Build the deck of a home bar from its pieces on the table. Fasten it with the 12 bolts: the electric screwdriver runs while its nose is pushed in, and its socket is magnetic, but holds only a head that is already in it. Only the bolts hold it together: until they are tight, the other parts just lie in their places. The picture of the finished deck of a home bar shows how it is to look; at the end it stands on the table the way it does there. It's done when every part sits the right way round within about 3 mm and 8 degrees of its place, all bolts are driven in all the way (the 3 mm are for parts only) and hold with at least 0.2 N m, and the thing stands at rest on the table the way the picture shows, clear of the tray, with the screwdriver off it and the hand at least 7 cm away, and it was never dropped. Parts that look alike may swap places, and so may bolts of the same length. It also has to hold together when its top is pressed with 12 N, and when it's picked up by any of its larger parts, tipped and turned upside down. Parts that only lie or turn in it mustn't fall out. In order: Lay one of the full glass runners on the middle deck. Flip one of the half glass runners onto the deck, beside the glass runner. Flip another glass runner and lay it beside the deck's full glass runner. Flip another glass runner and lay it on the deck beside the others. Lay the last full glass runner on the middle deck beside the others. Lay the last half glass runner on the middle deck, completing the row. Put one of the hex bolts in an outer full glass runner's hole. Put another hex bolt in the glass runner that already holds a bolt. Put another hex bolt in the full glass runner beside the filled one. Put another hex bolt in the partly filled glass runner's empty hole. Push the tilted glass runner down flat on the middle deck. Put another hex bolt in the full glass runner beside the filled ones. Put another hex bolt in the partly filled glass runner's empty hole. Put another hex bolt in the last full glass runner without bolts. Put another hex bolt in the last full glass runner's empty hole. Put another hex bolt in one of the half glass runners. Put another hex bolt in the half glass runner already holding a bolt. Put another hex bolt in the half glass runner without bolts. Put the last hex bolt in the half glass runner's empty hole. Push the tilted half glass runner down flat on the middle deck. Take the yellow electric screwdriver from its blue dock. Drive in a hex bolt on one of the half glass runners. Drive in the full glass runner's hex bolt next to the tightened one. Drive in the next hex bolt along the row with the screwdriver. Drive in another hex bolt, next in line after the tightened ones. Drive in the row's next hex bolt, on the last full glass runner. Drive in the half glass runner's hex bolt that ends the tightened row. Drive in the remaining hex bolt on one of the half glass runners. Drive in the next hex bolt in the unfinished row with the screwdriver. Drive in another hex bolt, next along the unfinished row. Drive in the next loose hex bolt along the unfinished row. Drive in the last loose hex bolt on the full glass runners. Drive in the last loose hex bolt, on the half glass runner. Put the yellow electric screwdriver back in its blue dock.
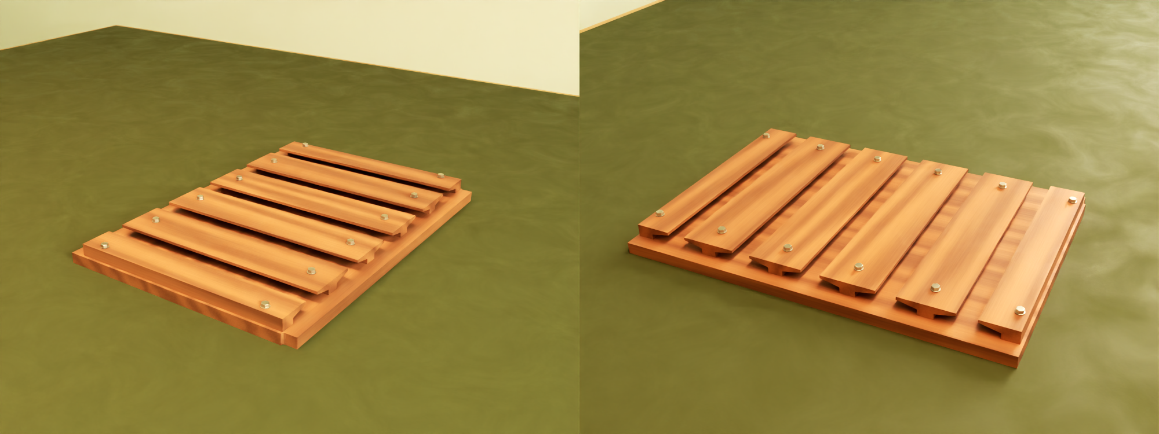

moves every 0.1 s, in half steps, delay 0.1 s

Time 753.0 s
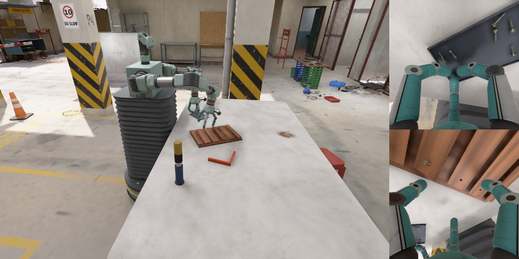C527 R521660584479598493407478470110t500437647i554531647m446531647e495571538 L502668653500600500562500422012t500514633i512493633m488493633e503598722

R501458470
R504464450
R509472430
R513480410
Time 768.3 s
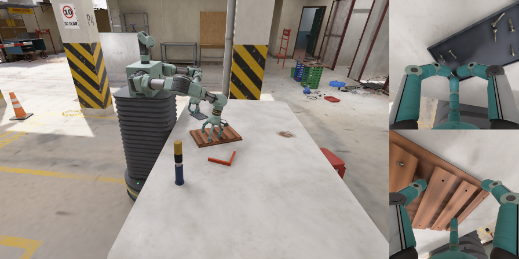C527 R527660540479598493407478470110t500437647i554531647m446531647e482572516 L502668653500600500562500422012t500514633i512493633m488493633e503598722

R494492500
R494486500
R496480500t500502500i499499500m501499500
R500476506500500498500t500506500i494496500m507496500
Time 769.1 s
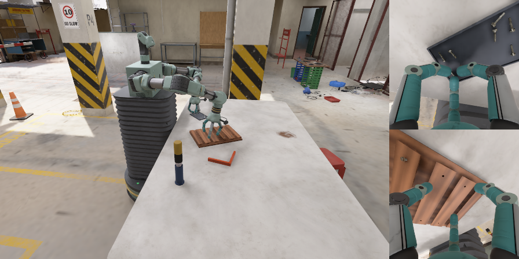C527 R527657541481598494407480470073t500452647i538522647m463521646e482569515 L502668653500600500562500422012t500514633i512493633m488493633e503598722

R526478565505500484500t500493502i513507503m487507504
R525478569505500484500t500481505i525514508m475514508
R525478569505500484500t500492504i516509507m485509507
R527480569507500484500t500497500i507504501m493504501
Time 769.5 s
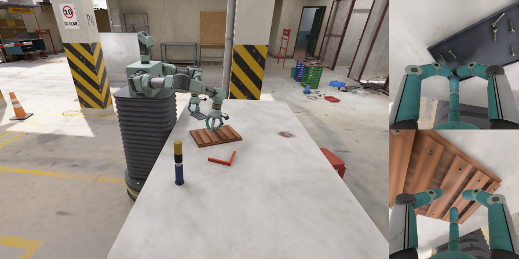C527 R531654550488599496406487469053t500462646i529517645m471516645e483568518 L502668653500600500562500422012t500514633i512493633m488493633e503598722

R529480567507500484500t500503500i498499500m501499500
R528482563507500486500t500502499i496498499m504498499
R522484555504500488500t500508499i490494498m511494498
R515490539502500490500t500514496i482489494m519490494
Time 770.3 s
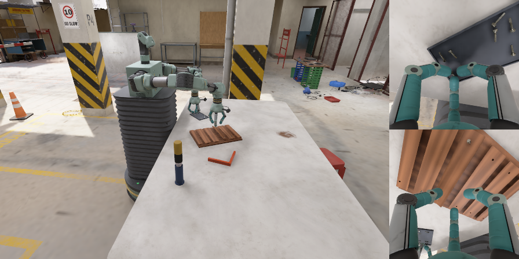C527 R539650565500600499405499469050t500465646i528516646m472516646e487567523 L502668653500600500562500422012t500514633i512493633m488493633e503598722

hold
Rt500499500
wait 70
R496498496500500502500t500495500i505503500m495503500
R495502486498500508500
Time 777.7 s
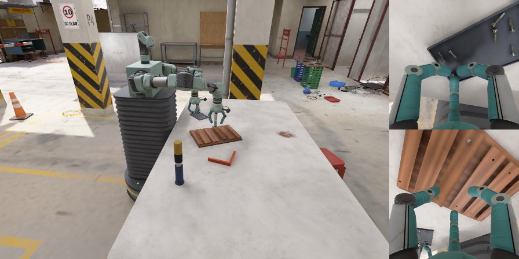C527 R539650565500600500405500469061t500461647i533519646m467520647e487567523 L502668653500600500562500422012t500514633i512493633m488493633e503598722

R489506474495500514500t500493500i507504500m493504500
R485510461495500520500t500490500i509505500m491505500
R484510455493500522500t500493500i506503500m494503500
R484510451493500524500t500488500i511506500m489506500
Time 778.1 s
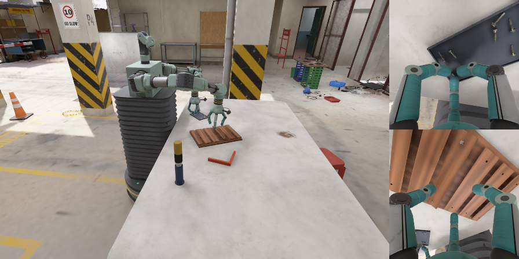C527 R537651562493600498405492469080t500452647i541524646m459524647e487568524 L502668653500600500562500422012t500514633i512493633m488493633e503598722

R484512455493500522500t500495500i505503500m495503500
R485514461493500520500t500489500i510506500m490506500
R489520472495500514500i507504500
R493524484
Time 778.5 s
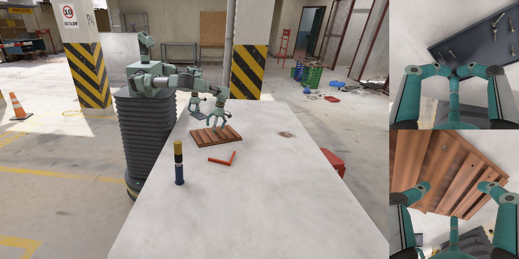C527 R535654555482598494407481470101t500441647i550529647m449529647e488569525 L502668653500600500562500422012t500514633i512493633m488493633e503598722

R494526492
R496522498
R498520498
R498516500
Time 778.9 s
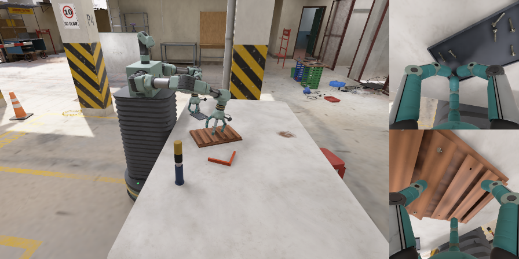C527 R534658553479598494407478470108t500438647i554531647m446531647e489571526 L502668653500600500562500422012t500514633i512493633m488493633e503598722

R498514500
R496512500
R496508500
hold
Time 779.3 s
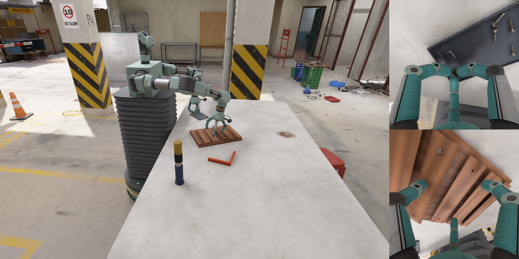C527 R534660553479598494407478470108t500438647i554531647m446531647e489573526 L502668653500600500562500422012t500514633i512493633m488493633e503598722

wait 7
R496498500
R494496500
R492496500
R490496498
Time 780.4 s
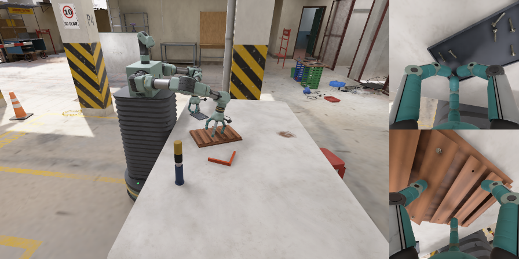C527 R534661553479598494407478470108t500438647i554531647m446531647e489574526 L502668653500600500562500422012t500514633i512493633m488493633e503598722

R490496498
R490498498
R492496498
R492496498
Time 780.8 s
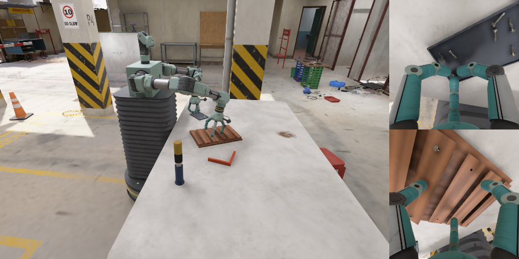C527 R533661553479598494407478470108t500438647i554531647m446531647e489573525 L502668653500600500562500422012t500514633i512493633m488493633e503598722

R492496496
R492498498
R490498498
R490498498
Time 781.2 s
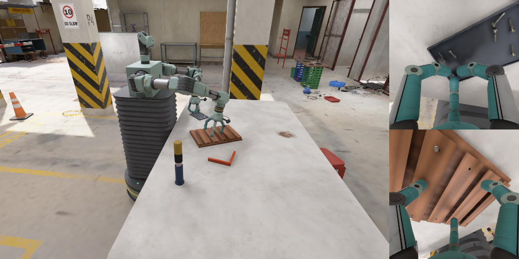C527 R532661552479598494407478470109t500437647i554531647m446531647e488573524 L502668653500600500562500422012t500514633i512493633m488493633e503598722

R490496498
R490496498
R490496498
R490498498
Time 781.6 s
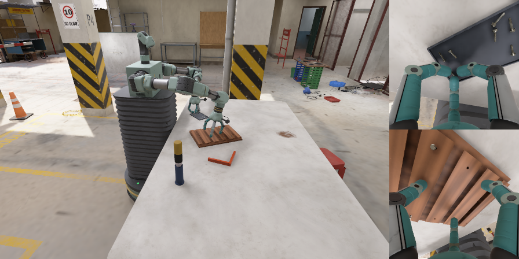C527 R531661552479598494407478470109t500437647i554531647m446531647e488573523 L502668653500600500562500422012t500514633i512493633m488493633e503598722

R490498498
R490498498
hold
R492498498
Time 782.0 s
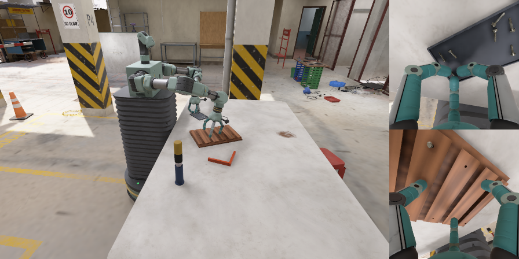C527 R530660552479598494407478470109t500437647i554531647m446531647e487573522 L502668653500600500562500422012t500514633i512493633m488493633e503598722

hold
hold
hold
hold
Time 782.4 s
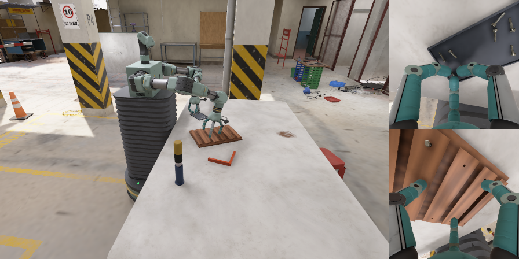C527 R529660552479598494407478470109t500437647i554531647m446531647e487572522 L502668653500600500562500422012t500514633i512493633m488493633e503598722

hold
hold
hold
hold
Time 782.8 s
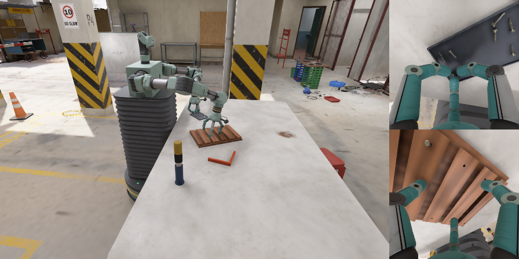C527 R529660552479598494407478470109t500437647i554531647m446531647e487572522 L502668653500600500562500422012t500514633i512493633m488493633e503598722

R498494500t500500499
R498492500
R498486500
R498484502t500500501
R498482502t500500501
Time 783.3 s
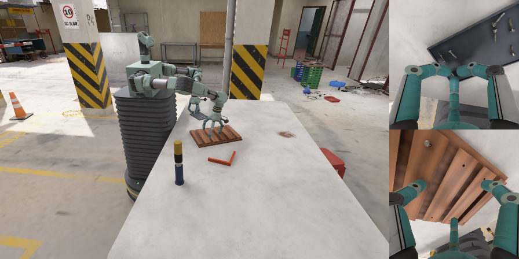C527 R529660551479598494407478470109t500437646i554531647m446531647e487572522 L502668653500600500562500422012t500514633i512493633m488493633e503598722

R500482502t500504501i497498500m502499500
R506480508500500496500t500505500i495497500m504497500
R513478517502500492500t500515500i482490500m517490500
R525474529505500486500t500525498i469482496m531482496
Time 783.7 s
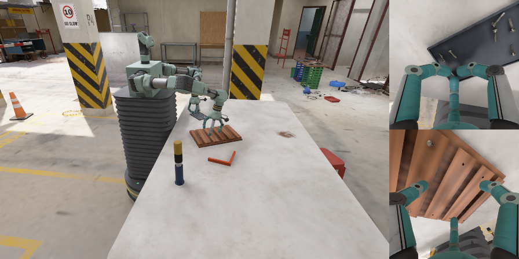C527 R530657552481598494407480470095t500444647i548527647m452528647e487570522 L502668653500600500562500422012t500514633i512493633m488493633e503598722

R533472539507500482500t500531495i463478490m538478490
R538470547507500478500t500531491i465480485m535480485
R540470550507500476500t500499502i508505503m493504503
R536472545507500478500
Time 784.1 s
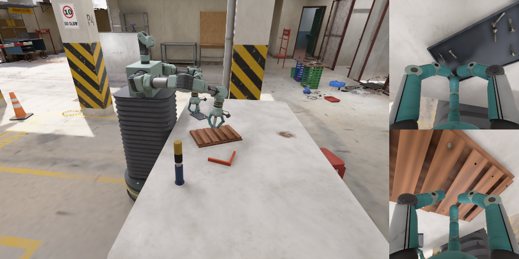C527 R535654558489599496406488469016t500477641i510506637m489506637e487569523 L502668653500600500562500422012t500514633i512493633m488493633e503598722

R533474539507500480500t500486505
R523482527
R511488516
R504494506502500496500
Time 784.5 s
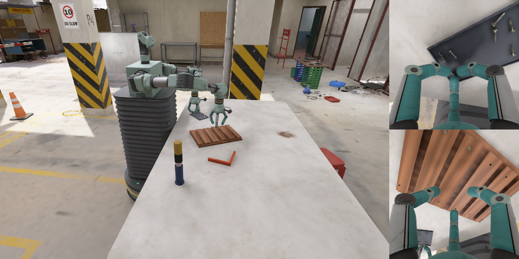C527 R541650564498600499405498469058t500462647i532519646m468518647e488568524 L502668653500600500562500422012t500514633i512493633m488493633e503598722

hold
hold
hold
hold
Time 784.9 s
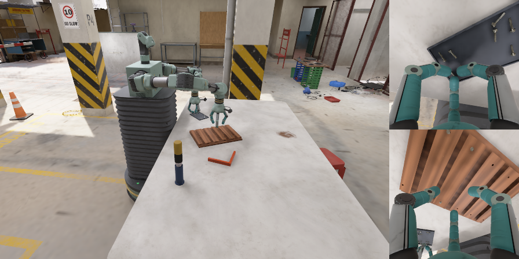C527 R541650564499600500405499469059t500462647i533519646m468518647e488568524 L502668653500600500562500422012t500514633i512493633m488493633e503598722

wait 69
Rt500497500i503502500m497502500
R492498490498500502500t500496500m496502500
R489502480498500506500t500497500m497502500
R483504465496500510500t500493500i506503500m494504500
R480508455495500514500t500497500i503502500m497502500
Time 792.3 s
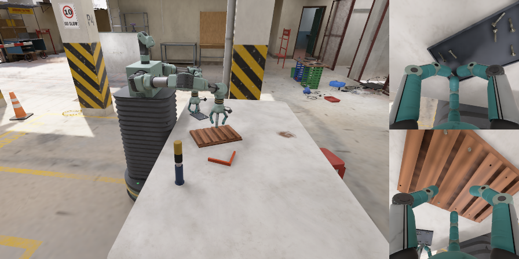C527 R540650562498600499405498469066t500459647i535521646m465520647e487568524 L502668653500600500562500422012t500514633i512493633m488493633e503598722

R478508449495500514500t500491500i509505500m491505500
R476508445495500516500t500498500i503502500m497502500
R476506445495500516500t500490500i509505500m491505500
R476506443495500516500t500497500i503501500m497502500
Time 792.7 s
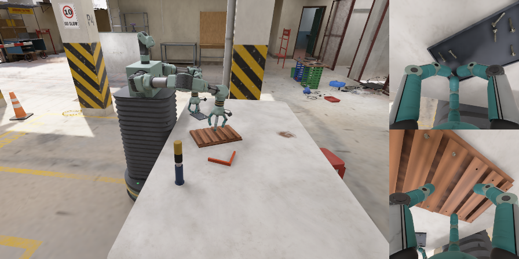C527 R537652555490599497405490469081t500452647i542524646m458524647e486568522 L502668653500600500562500422012t500514633i512493633m488493633e503598722

R478506445493500516500t500490500i509505500m491505500
R480508447493500514500t500497500i503502500m497502500
R484512457496500512500t500491500i508505500m492505500
R489518470498500508500
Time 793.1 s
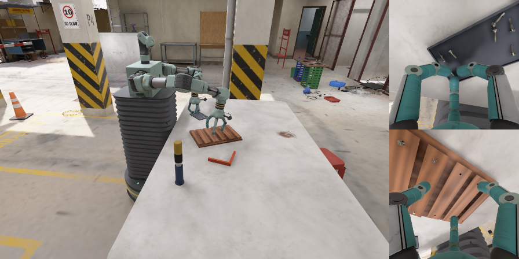C527 R534653547482598494407481469097t500443647i549528647m451528647e485569520 L502668653500600500562500422012t500514633i512493633m488493633e503598722

R491522484i505503500
R494524492
R496522498
R498516500
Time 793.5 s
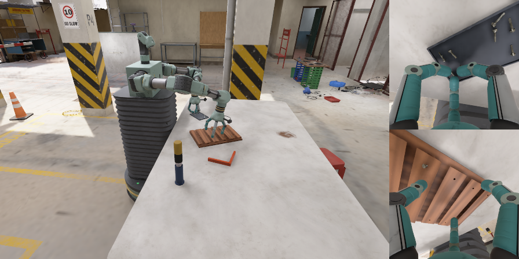C527 R533657544479598494407479469109t500438647i554531647m446531647e485571520 L502668653500600500562500422012t500514633i512493633m488493633e503598722

R498512500
R496510500
hold
hold
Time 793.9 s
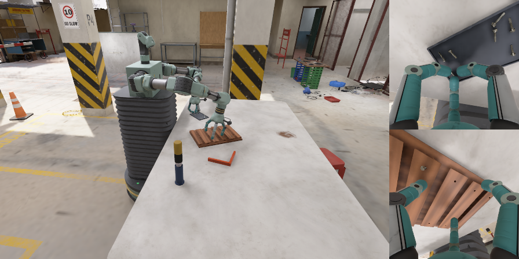C527 R533659543479598494407478469109t500438647i554531647m446531647e486572520 L502668653500600500562500422012t500514633i512493633m488493633e503598722

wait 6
R498498502
hold
R500502502
hold
R498504500
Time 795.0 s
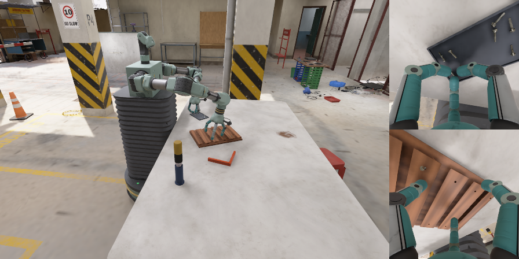C527 R533660544480598494407479469109t500438647i554531647m446531647e486573520 L502668653500600500562500422012t500514633i512493633m488493633e503598722

R496502500498500500500
R496502500
hold
R496502500
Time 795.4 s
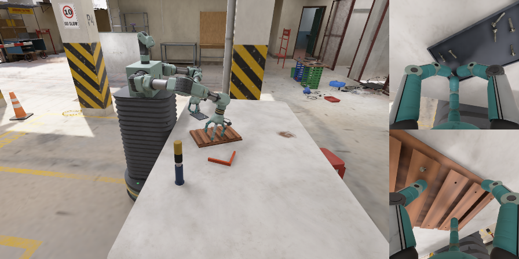C527 R533661543480598493407478470109t500437647i554531647m446532647e486573520 L502668653500600500562500422012t500514633i512493633m488493633e503598722

hold
R494502498t500499500
hold
hold
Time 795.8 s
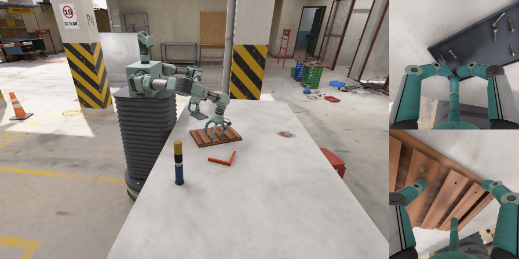C527 R533661543480598493407479470109t500437647i554531647m446532647e486573520 L502668653500600500562500422012t500514633i512493633m488493633e503598722

R494500498
hold
hold
hold
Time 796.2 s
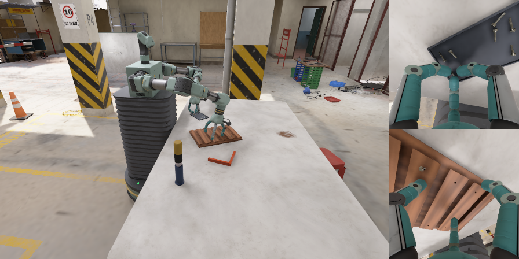C527 R532661543480598493407479469110t500436647i554531647m446532647e486573520 L502668653500600500562500422012t500514633i512493633m488493633e503598722

hold
Rt500501500
hold
hold
hold
